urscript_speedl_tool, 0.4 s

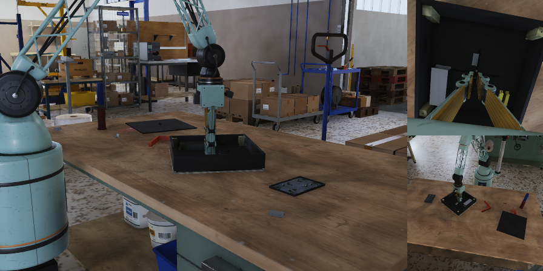R 24 376 1451, 0 100 0, 15 0 -99, 12. Base. Camera 419, 0 22 98, 100 0 0

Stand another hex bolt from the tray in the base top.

speedl(in_tool([0.006, 0.011, -0.101, 0.00, 0.00, 0.02]), a=5)
rq_move(237)
set_base([0.000, 0.000, 0.000])
